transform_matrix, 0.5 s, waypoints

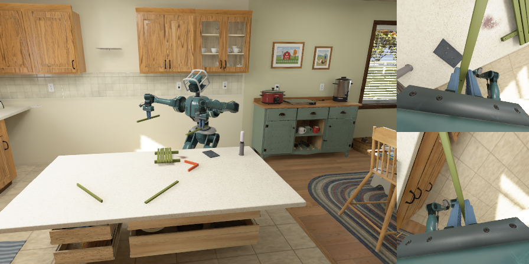R 432 -307 1006, 0 0 -100, 0 -100 0, 10. L 428 312 1008, -1 0 -100, 0 -100 0, 17. Base. Camera 2139 1409 1568, -80 -53 -29, -55 83 0
right matrix: 1.000 -0.002 -0.002 0.432 -0.002 -1.000 -0.001 -0.307 -0.002 0.001 -1.000 1.006; gripper: 0.010
left matrix: 1.000 0.002 -0.005 0.428 0.002 -1.000 -0.001 0.312 -0.005 0.001 -1.000 1.008; gripper: 0.017
base: 0.000 0.000 0.000

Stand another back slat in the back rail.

right matrix: 1.000 -0.002 0.000 0.431 -0.002 -1.000 -0.001 -0.307 0.000 0.001 -1.000 1.006; gripper: 0.000
left matrix: 1.000 0.002 -0.003 0.427 0.002 -1.000 -0.002 0.312 -0.003 0.002 -1.000 1.008; gripper: 0.000
base: 0.009 -0.007 0.008
